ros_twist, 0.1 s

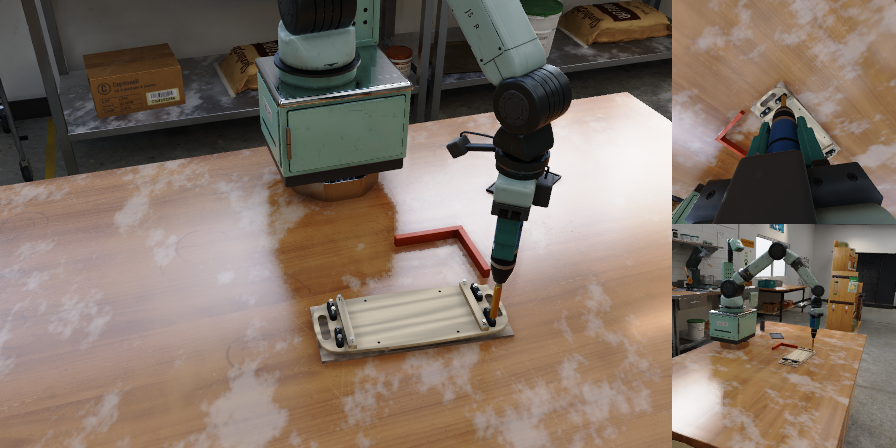R 511 105 940, 0 1 -100, 79 -61 -1, 36. Camera 1178 -361 1541, -77 24 -59, 30 95 0

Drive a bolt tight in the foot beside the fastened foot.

twist: {linear: {x: 0.000, y: 0.000, z: -0.010}, angular: {x: 0.00, y: 0.00, z: 0.00}}
gripper: {position: 0.027}
